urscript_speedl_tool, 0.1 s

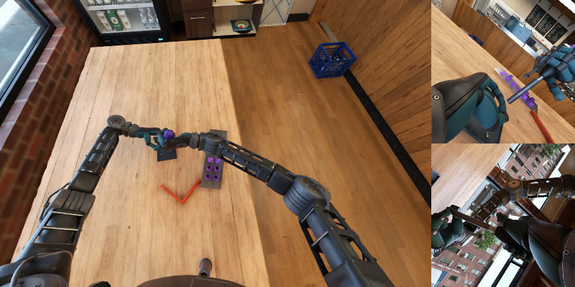R -226 493 286, -75 -16 65, -63 -16 -76, 0, tips 66 95 79, 21 30 72, 5 27 64, -12 29 63. L -248 640 271, 58 36 -73, -75 -12 -65, 0, tips 17 -40 106, 20 -50 107, 7 -45 63, -11 -43 56. Base. Head 7 66. Camera 706, 0 91 41, 100 0 0

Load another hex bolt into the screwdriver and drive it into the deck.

speedl(in_tool([-0.021, -0.001, -0.011, 0.00, 0.00, 0.00]), a=5) # right
rq_move(255) # right
set_thumb([0.000, 0.000, 0.000]) # right
set_index([0.000, 0.000, 0.000]) # right
set_middle([0.000, 0.000, 0.000]) # right
set_ring([0.000, 0.000, 0.000]) # right
speedl(in_tool([0.000, 0.000, 0.000, 0.00, 0.00, 0.00]), a=5) # left
rq_move(255) # left
set_thumb([0.000, 0.000, 0.000]) # left
set_index([0.000, 0.000, 0.000]) # left
set_middle([0.000, 0.000, 0.000]) # left
set_ring([0.000, 0.000, 0.000]) # left
set_base([0.000, 0.000, 0.00])
set_head([0.00, 0.00])
